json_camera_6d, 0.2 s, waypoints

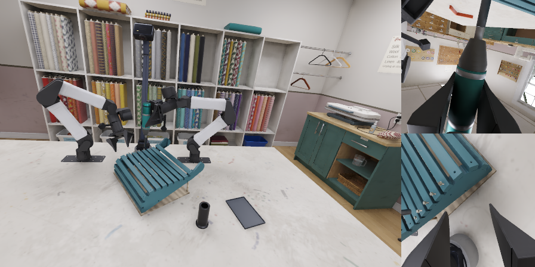R -407 72 925, 38 92 -8, -93 37 -7, 62. L -272 -45 879, -68 41 -60, 73 35 -58, 37. Camera 556, 11 -92 -37
{"right": {"position": [-0.407, 0.072, 0.925], "rotation": [0.032, -0.102, -0.994, -0.925, 0.374, -0.068], "gripper": 0.062}, "left": {"position": [-0.272, -0.045, 0.879], "rotation": [0.029, 0.840, 0.542, 0.731, 0.352, -0.585], "gripper": 0.037}}

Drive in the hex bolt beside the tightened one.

{"right": {"position": [-0.407, 0.072, 0.925], "rotation": [0.033, -0.102, -0.994, -0.925, 0.375, -0.069], "gripper": 0.062}, "left": {"position": [-0.274, -0.046, 0.878], "rotation": [0.018, 0.841, 0.541, 0.723, 0.363, -0.588], "gripper": 0.027}}
